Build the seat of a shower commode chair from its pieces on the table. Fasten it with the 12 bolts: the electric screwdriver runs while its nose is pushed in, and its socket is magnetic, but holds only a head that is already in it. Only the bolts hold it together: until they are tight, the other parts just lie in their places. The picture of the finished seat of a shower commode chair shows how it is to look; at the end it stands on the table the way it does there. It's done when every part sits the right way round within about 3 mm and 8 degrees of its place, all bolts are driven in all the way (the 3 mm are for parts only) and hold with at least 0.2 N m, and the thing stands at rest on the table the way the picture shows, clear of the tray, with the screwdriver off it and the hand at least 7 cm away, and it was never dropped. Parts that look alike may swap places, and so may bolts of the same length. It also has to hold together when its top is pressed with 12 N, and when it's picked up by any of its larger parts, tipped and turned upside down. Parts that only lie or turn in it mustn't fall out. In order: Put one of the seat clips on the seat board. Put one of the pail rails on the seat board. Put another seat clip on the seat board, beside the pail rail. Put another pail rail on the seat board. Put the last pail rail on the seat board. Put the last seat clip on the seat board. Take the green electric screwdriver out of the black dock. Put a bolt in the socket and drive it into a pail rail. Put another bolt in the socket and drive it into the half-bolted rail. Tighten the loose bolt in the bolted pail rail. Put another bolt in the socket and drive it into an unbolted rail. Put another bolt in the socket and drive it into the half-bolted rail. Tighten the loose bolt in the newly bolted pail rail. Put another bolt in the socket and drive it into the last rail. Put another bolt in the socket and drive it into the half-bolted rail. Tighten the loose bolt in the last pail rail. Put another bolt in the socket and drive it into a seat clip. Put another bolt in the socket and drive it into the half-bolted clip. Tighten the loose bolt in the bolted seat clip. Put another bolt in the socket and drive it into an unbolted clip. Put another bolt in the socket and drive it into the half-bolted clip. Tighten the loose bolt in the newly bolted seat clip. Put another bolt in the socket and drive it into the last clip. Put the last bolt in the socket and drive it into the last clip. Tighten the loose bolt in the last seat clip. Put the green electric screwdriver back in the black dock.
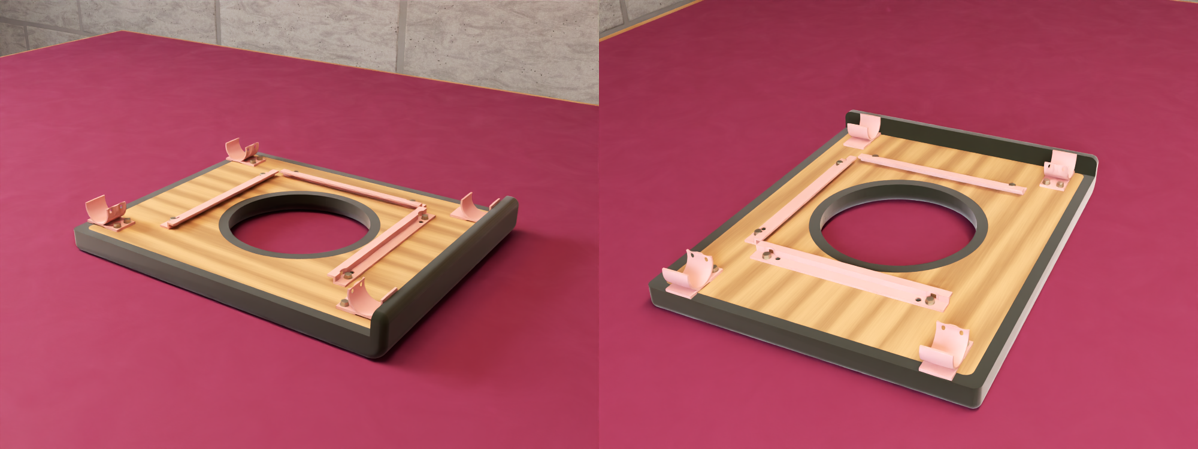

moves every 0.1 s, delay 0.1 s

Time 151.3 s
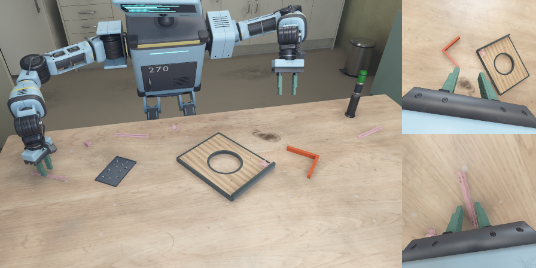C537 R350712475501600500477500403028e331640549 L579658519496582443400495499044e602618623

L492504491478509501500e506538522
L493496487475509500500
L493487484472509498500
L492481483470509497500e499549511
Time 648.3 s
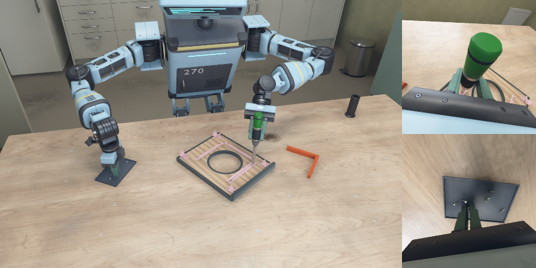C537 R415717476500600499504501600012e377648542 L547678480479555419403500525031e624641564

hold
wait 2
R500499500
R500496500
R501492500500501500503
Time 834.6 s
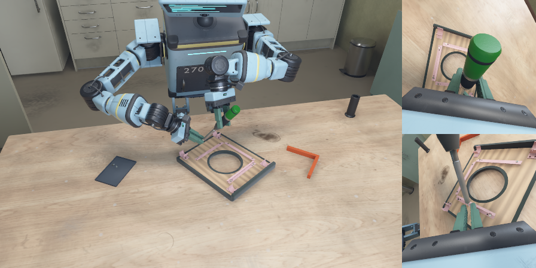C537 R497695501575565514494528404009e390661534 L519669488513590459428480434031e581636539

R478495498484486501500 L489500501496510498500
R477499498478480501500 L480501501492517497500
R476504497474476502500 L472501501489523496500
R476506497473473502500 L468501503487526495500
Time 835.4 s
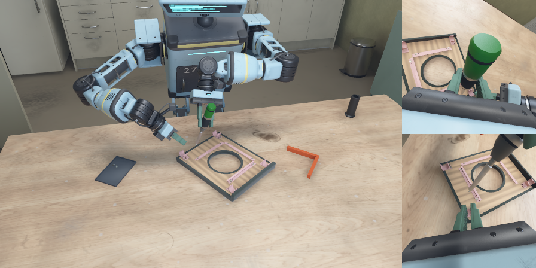C537 R477697499562578512558465426009e382658540 L496670489491571430401484496031e577635539

R477505498477470503500e492494506 L467500503483521490500
R477505498477469503500 L474504503485517491500
R477505498478469503500 L482509502489512494500
R476505499479469503500 L491513502495506497500
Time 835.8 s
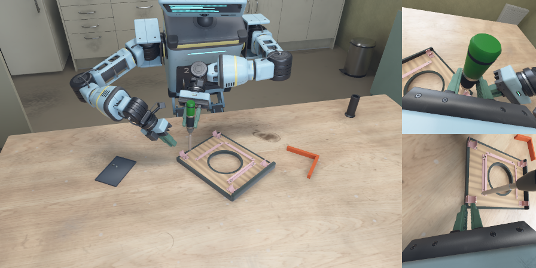C537 R468699498554583510581451467009e379656542 L485672490481557420403498522031e572634538

R476504499480468503500 L497513502
R476504499481467504500 L500510501500500500500
R476504498482467504500 L500506500
R476503496482467504500e494493505
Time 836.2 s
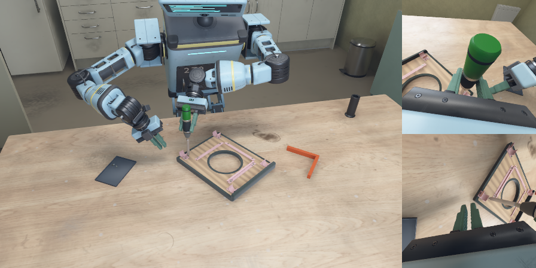C537 R456701497545589508584455529009e376655545 L484677490479555419403500525031e572637538

R476503495483466504500
R476503496484466504500
R476504497485465504500
R476504498486465505500
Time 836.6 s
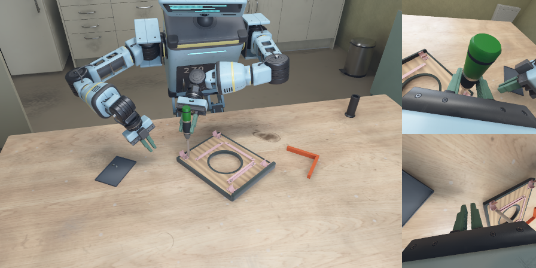C537 R447702496537593507563470571009e373653548 L484677490479555420403500525031e572637538

R476504498487465505500
R477504498487464505500
R477503498488464505500
R476503498489464505500
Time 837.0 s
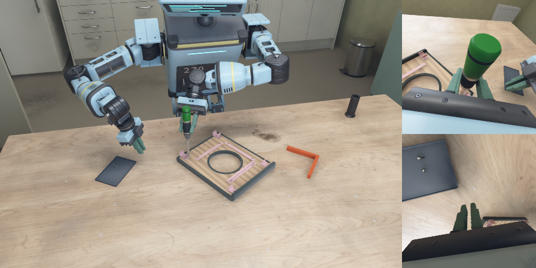C537 R435704494525597504512492599009e371651550 L484677490479556420403500525031e572637538

R477503498490464505500e495494504
R478504498491463506500
R478503498492463506500
R477502498494463506500
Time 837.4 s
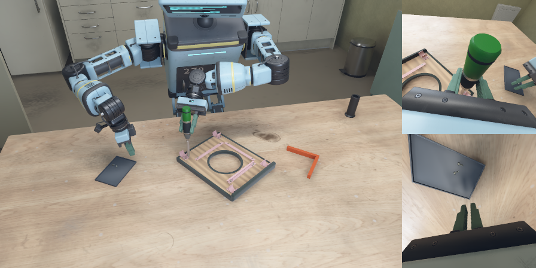C537 R426705493516599502459504591009e369650552 L484677490479555420403500525031e572637538

R476502499494463506500
R476503498495463506500
R477504498496464506500 L500500501
R478506498497466506500
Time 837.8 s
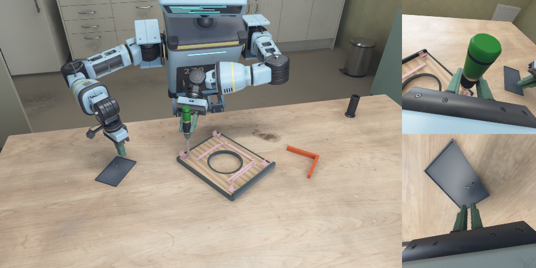C537 R415707492506600501417504556009e368649555 L484677490479555420403500525031e572637538

R481509499498472505500e497496504
R488514499499483503500
R496515499499493502500
R499512500500498501500
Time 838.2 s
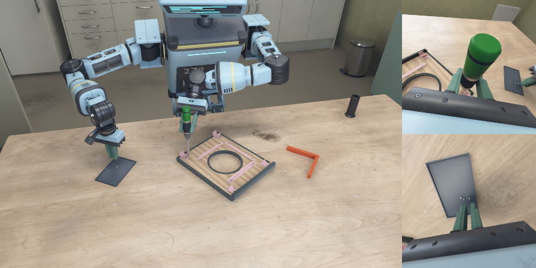C537 R410712492500600500405500531009e367649555 L484677490479556420403500525031e572638538

R500507500
hold
hold
hold
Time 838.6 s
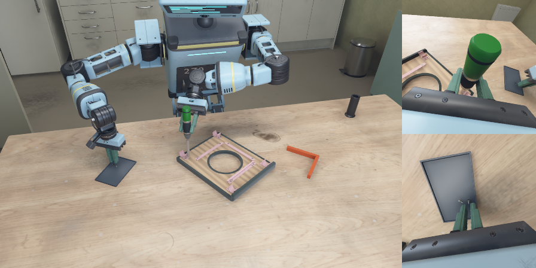C537 R410714492500600500405500530009e367649555 L484677490479556420403500525031e572638538

hold
hold
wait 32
R500501500500499500500
R500504500500497500500 L499500501
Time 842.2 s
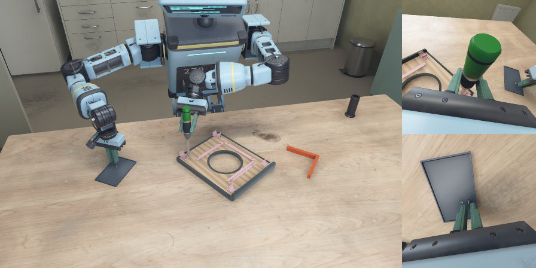C537 R410714492500600500405500530009e367649555 L484677490479556420403500525031e572638538

R500506500500497500500 L498500501
R500506500499498500500 L498500502
R500505500 L499500502
R500504500500500500500
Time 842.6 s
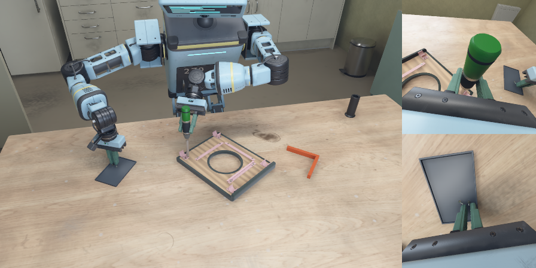C537 R410716491500600499404500527009e367650555 L483677491479555420403500525031e571638538

R500503500 L500501501
R499503500 L500501500
L500501500
L500501500
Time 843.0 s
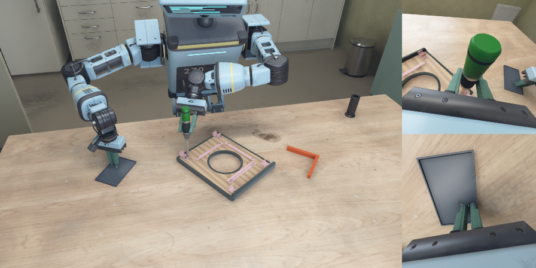C537 R410717491500600499404500527009e367650555 L483678491479555420403500525031e571638538

R500501500500500500491
hold
hold
hold
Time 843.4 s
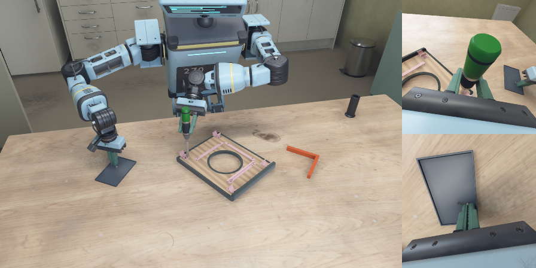C537 R410717491500600499404500527002e367650555 L483678491479555420403500525031e571638538

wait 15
L500500500
R500501501
L500501499
hold
hold
L500500500
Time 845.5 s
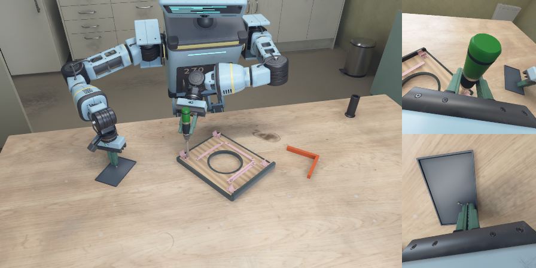C537 R410717491500600499404500527002e367650555 L483679491479556420403500525031e571639538

hold
R500501500
hold
hold
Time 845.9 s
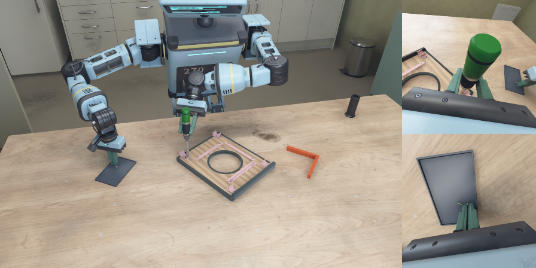C537 R410717491500600499404500527002e367650555 L483679491479555420403500525031e571639538

hold
hold
hold
hold
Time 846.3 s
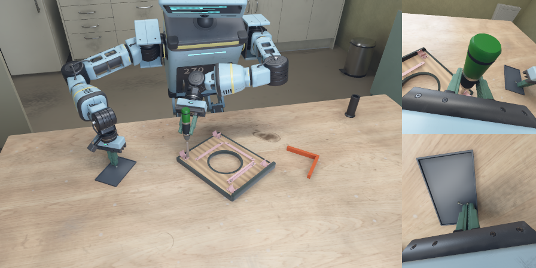C537 R410717491500600499404500527002e367650555 L483679491479555420403500525031e571639538

hold
hold
hold
hold
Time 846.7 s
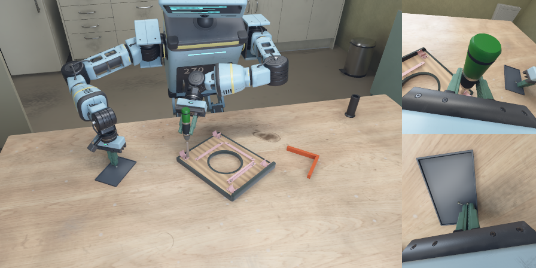C537 R410717491500600499404500527002e367650555 L483679491479555420403500525031e571639538

hold
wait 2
L500500500
L500501500
hold
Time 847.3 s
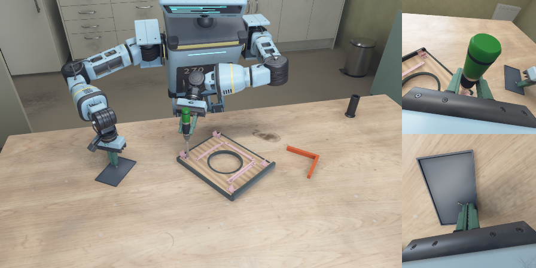C537 R410717491500600499404500527002e367650555 L483679491479555419403500525031e571639538

hold
hold
hold
hold
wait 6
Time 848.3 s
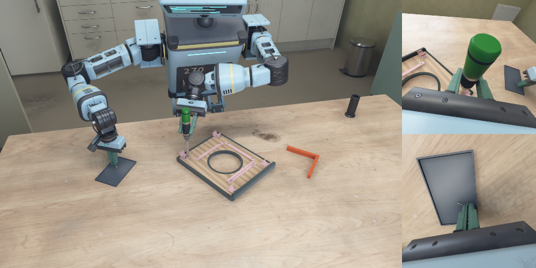C537 R410717491500600499404500527002e367650555 L483679491479555419403500525031e571639538

hold
hold
hold
hold
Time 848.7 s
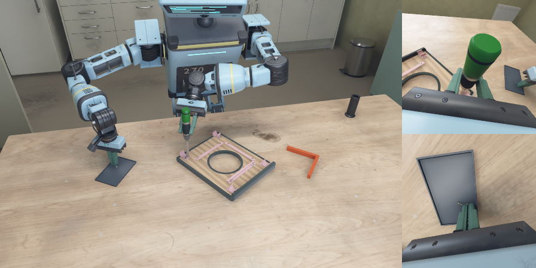C537 R410717491500600499404500527002e367650555 L483679491479555419403500525031e571639538

hold
hold
L499501501
L499501502
L498501503
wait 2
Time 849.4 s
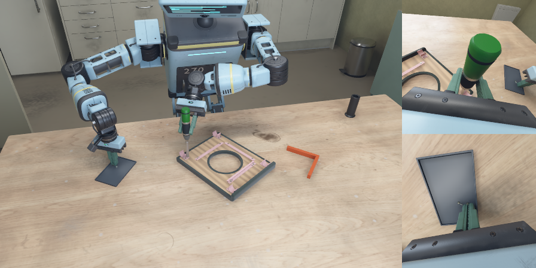C537 R410717491500600499404500527002e367650555 L483679491479555419403501525031e570639538

hold
L499501500
L500501498
hold
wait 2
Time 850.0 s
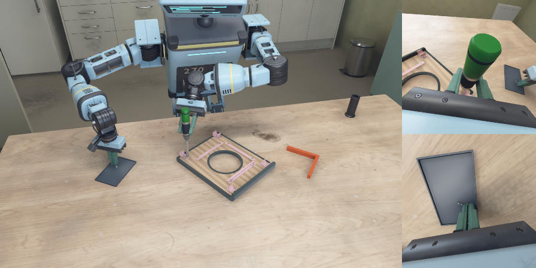C537 R410717491500600499404500527002e367650555 L483679491479556420403500525031e571639538

hold
hold
hold
hold
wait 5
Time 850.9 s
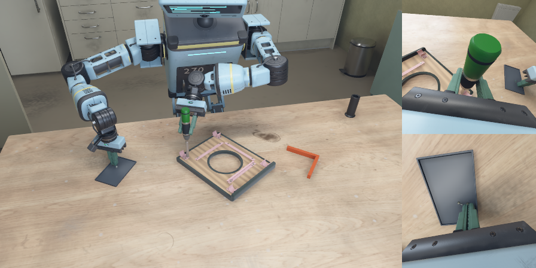C537 R410717491500600499404500527002e367650555 L483679491479556420403500525031e571639538

hold
hold
R500499500
R500494500
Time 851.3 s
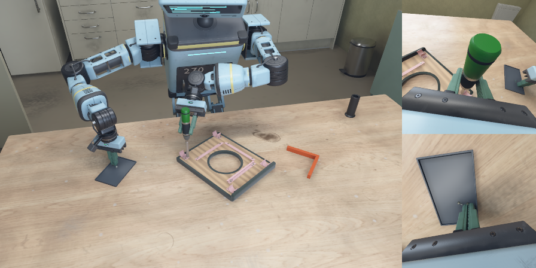C537 R410717491500600499404500527002e367650555 L483679491479556420403500525031e571639538

R500485499500501500500 L500502499
R502476498500502500500 L500503499
R507475496501508498500 L500505499
R515482495502518496500 L501506499
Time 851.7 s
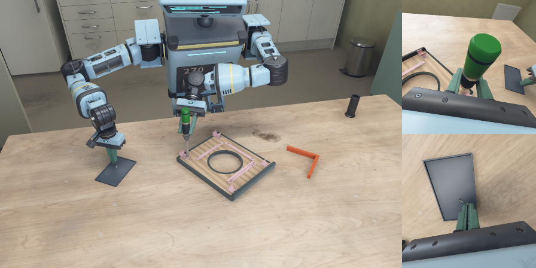C537 R410710491501600499404501529002e367648555 L483680491479556420403500525031e571639538

R521491494504528495500 L501506499
R525496494505534495500
R528499493506536495500 L500505499
R529500492507537494500e512504485
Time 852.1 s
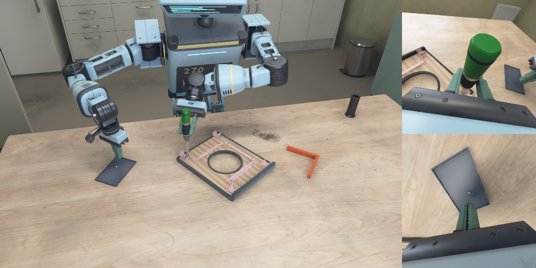C537 R420706489509600503426504567002e372651549 L483680491479555419403500525031e571639538

R529499492508537495500 L501506499
R529499491509537496500
R529500492510536496500
R528500493510536496500 L500506499
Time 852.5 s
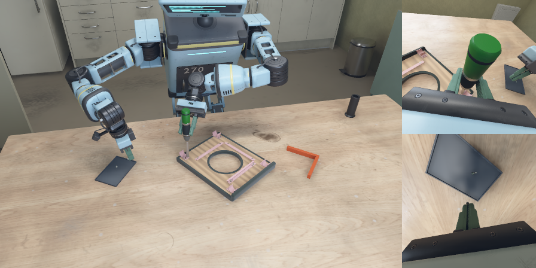C537 R434705485520597509478495598002e378653543 L483680491479555419403500525031e571639538

R528499494511536497500
R528499494513536497500 L500506499500500499500
R529500493514536497500e515503487
R529500492515536498500
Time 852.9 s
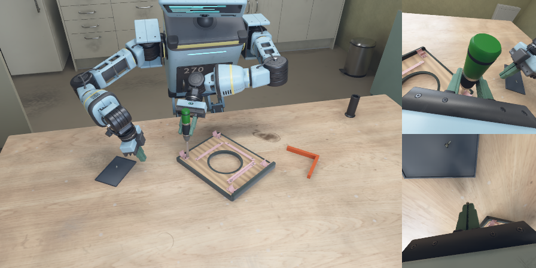C537 R446705483531594513530477592002e384656537 L483680491479555419403500525031e571639538

R529499491515535498500 L501506499
R528499491516534498500
R527499492518534499500 L501507499
R528499492519534500500
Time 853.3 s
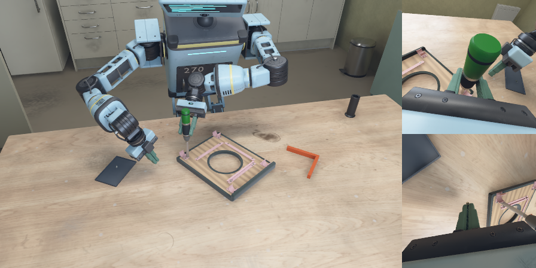C537 R457704480540590517566459563002e391658532 L483681491479555419403500525031e571639538

R529499492519533500500
R529498492520533500500e517501489
R528498492521532501500
R528499492522531501500 L500507500
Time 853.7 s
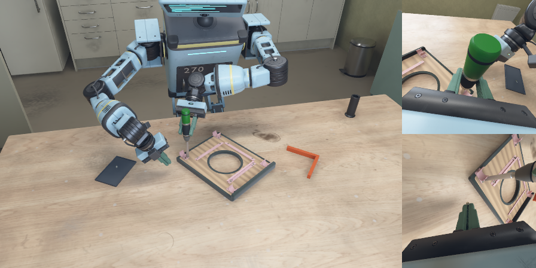C537 R471703477550584522585448504002e399659527 L483681491479555419403500525031e571640538

R528500492522531501500
R527499492523530502500
R526498491524529502500
R527499490525529502500
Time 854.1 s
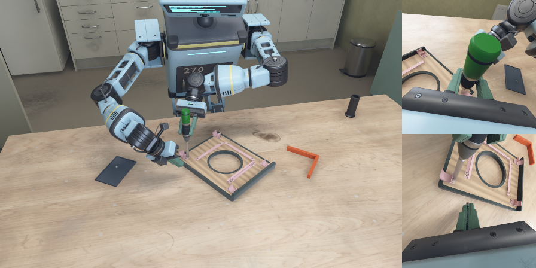C537 R483703473559577526576459450002e409661523 L483681491479554419403501525031e570640538

R527500490526528503500
R528500491526527503500e525498492
R526502493524524503500
R522507496519518503500
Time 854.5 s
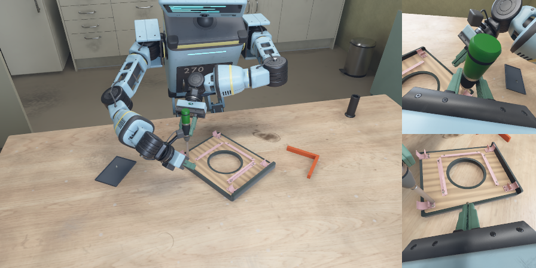C537 R495703470566569529550488414002e420661520 L483681491479554419403500525031e570639538

R517513499512512502500
R512517501505506500500
R507517501502502500500
R505512501
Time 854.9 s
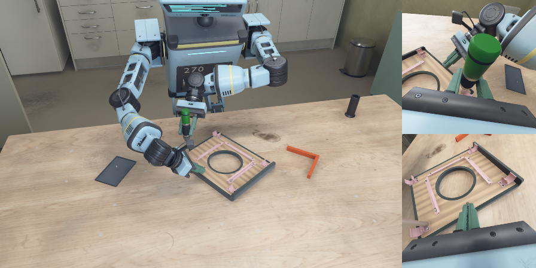C537 R500708470569566530540499408002e425664520 L483681491479554419403501525031e570640538

R503508500
R501507500
R500506499
hold
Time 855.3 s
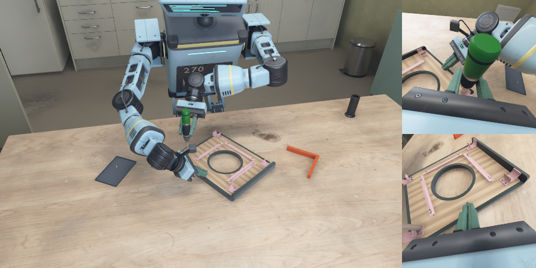C537 R501711470569566530540500408002e426665520 L483681491479554419403501525031e570640538

R500506498
hold
hold
hold
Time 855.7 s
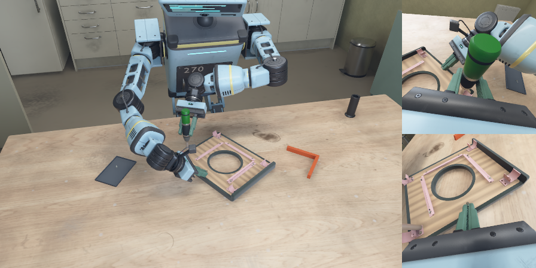C537 R502711470569566530540500408002e427665520 L483681492479554419403501525031e570640538

hold
hold
hold
hold
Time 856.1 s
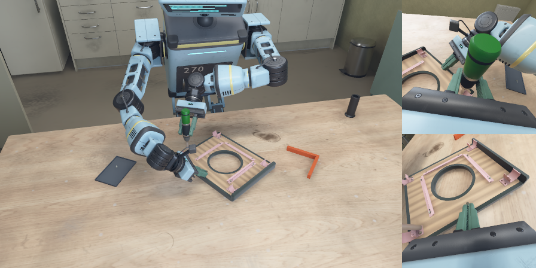C537 R502711470569566530540500408002e427665520 L483681491479554419403501525031e570640538

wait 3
L500504499
L500500499
L501496499
L501494499
L501492498
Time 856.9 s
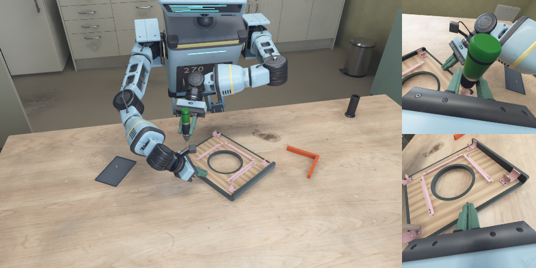C537 R502711470569565530540500408002e427665520 L483680491479555419403500525031e571639538

R499506500 L502488498
L502491498
L499495496
L497499494
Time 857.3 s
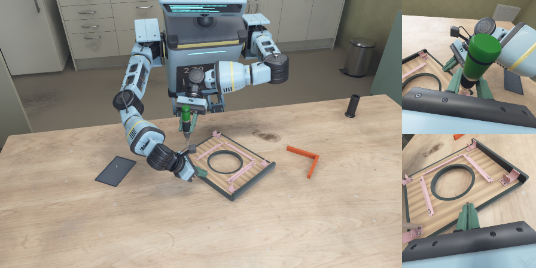C537 R502711469569566530540500408002e427665520 L483677491479555419403501525031e571636538

L495501494
L495503495
L497503498
L499503500
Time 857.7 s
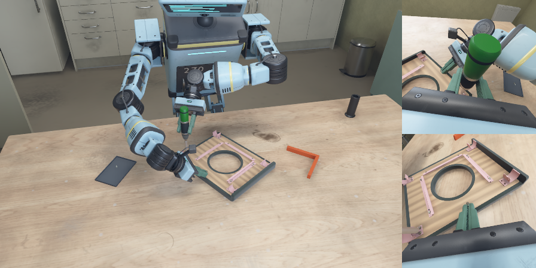C537 R502711469569566530540500408002e427665520 L481677489479555419403501525031e569637537

L499503501
L499502501
L499502500
hold
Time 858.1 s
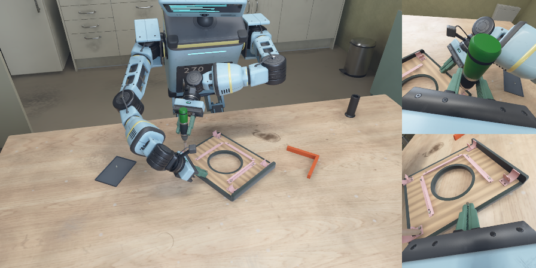C537 R502711469569566530540500408002e427665520 L481678489479555419403501525031e569638537

L500502500
L500502500
L500502499
L500503499
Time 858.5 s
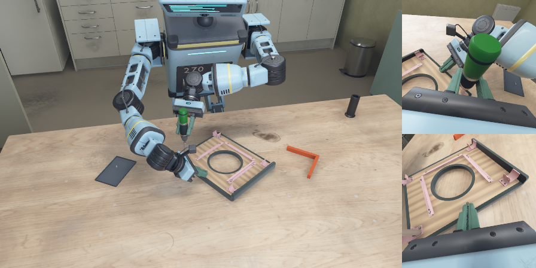C537 R502711469569566530540499408002e427665520 L481679489479555419403501525031e568638537

L499504499
L499505499
L500506499
L501507499
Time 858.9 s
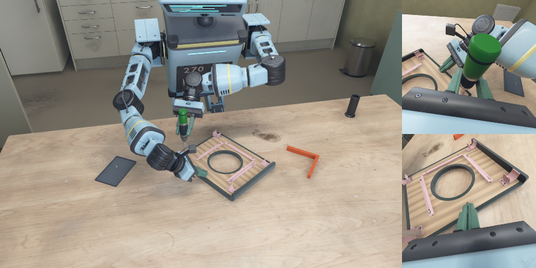C537 R502711469569566530540499408002e427665520 L480679489479555419403501525031e568639537

L501507498
L501506498
L501506499
hold
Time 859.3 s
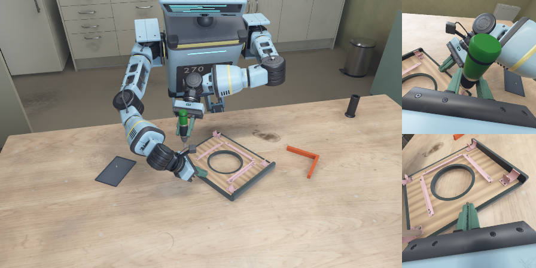C537 R502711469569566530540499408002e427665520 L481680489479555419403500525031e568639537

L500506499
hold
hold
hold
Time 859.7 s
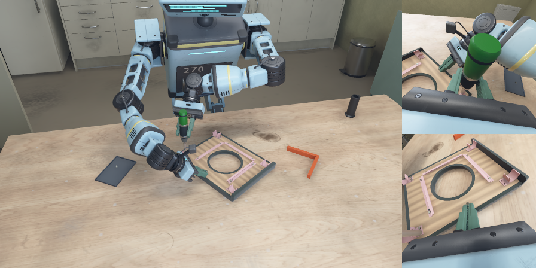C537 R502711469569566530540499408002e427665520 L481681489479555419403500525031e568639537

L500506499
hold
L500507499
hold
